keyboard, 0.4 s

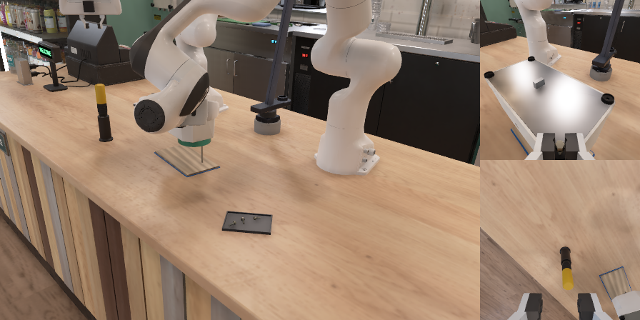R -511 176 1500, 0 100 0, 99 0 16, 30. L -141 327 1069, 14 20 97, 99 2 -15, 8. Camera 547, 1 42 91, 100 -2 0

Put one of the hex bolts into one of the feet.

L> f3 x8
